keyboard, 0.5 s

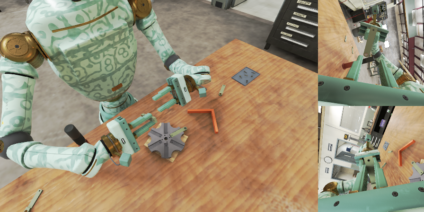R -63 440 289, 77 9 63, 29 83 -47, 17. L -34 454 367, -79 1 -61, -31 -87 38, 38. Base. Camera 712, -6 79 62, 100 7 0

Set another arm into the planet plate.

R> d22 r9 w17 i5 l1 x17 L> x1
